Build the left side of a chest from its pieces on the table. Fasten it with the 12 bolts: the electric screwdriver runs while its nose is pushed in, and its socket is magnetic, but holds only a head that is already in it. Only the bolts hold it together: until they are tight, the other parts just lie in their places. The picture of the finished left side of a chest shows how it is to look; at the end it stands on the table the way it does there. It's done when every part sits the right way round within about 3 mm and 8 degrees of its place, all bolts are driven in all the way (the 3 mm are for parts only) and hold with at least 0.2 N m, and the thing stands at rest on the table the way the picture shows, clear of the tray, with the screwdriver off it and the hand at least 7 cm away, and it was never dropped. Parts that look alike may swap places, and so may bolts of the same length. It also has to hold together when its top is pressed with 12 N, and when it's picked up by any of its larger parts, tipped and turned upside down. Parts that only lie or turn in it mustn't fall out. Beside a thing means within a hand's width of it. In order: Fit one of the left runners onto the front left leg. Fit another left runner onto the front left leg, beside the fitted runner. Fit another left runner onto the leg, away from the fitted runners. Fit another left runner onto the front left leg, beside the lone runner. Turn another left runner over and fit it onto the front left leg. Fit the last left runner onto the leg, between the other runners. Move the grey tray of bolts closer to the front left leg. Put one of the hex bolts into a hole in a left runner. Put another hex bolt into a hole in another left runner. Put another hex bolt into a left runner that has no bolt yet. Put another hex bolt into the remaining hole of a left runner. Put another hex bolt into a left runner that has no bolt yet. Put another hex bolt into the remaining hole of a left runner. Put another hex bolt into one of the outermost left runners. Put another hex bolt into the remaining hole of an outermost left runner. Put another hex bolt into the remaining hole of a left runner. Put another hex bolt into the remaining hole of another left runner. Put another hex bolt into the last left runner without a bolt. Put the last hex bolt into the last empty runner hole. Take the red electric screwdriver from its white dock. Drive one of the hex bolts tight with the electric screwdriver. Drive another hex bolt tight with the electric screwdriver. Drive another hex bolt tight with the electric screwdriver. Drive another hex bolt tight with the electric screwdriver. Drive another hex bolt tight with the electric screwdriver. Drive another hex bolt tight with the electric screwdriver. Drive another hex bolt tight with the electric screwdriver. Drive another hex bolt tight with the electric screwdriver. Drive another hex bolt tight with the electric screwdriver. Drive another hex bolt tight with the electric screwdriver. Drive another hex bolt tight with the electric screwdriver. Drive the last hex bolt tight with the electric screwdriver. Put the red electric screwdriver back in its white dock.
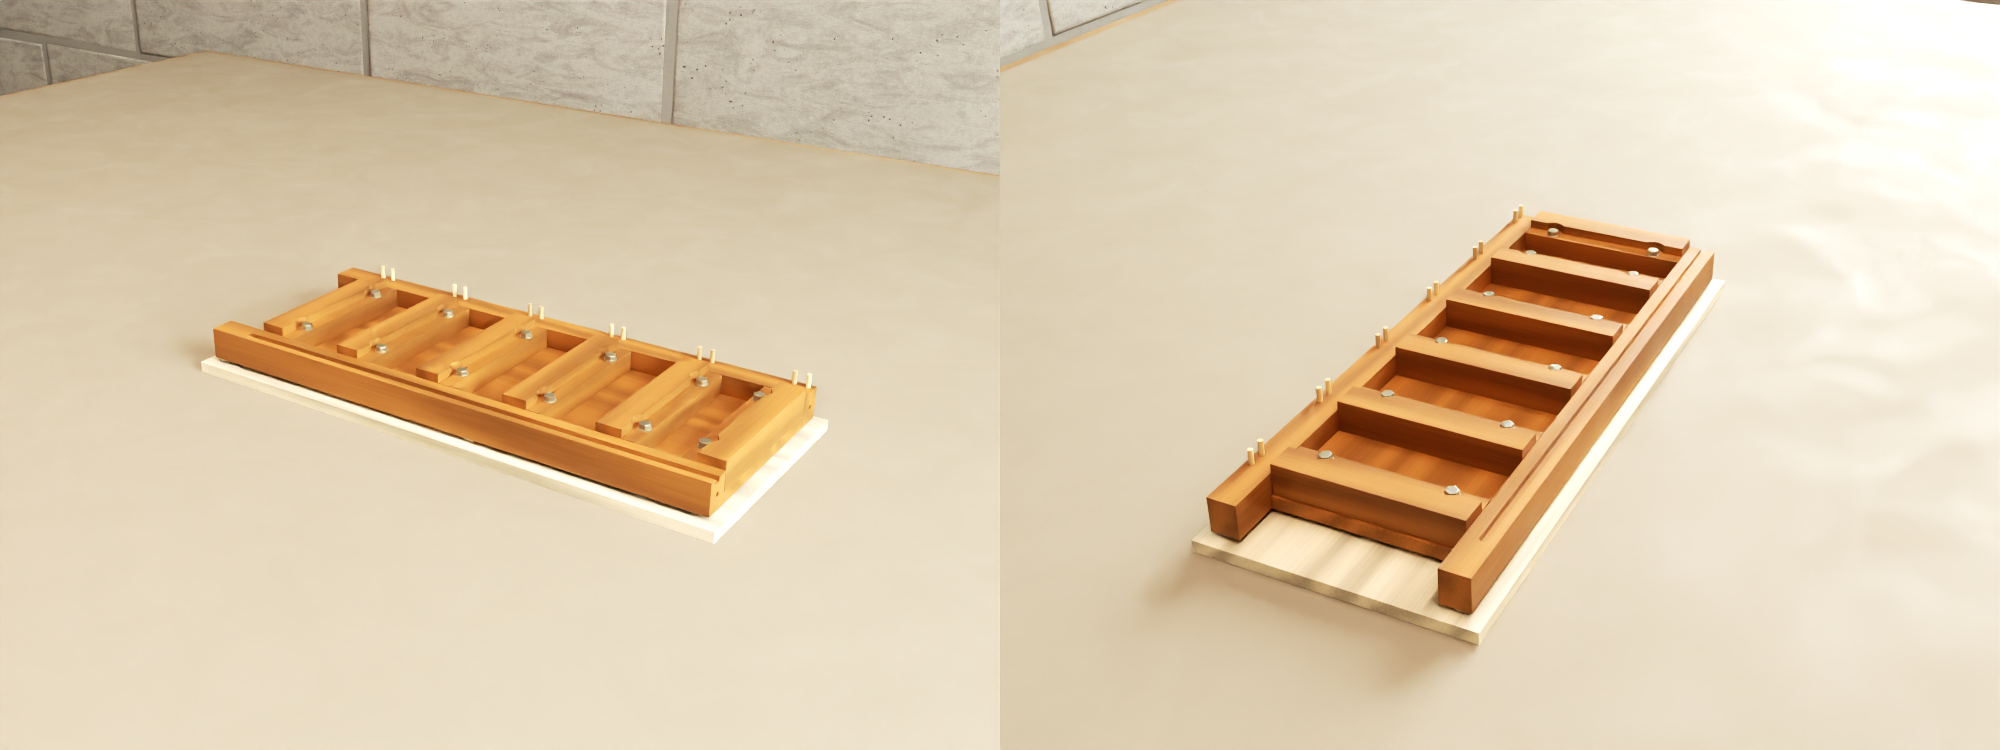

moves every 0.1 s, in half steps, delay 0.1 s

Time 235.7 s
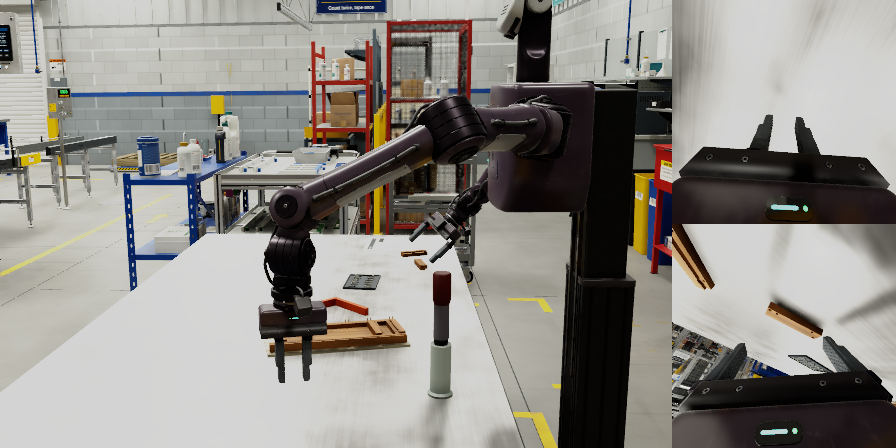C511 R565633817427568492547540421110e637524776 L481624539500600500402500482031e547519539

R501500498544458510500e533528483
R502498496547460509500
R502500496547460509500
R503502499547460509500
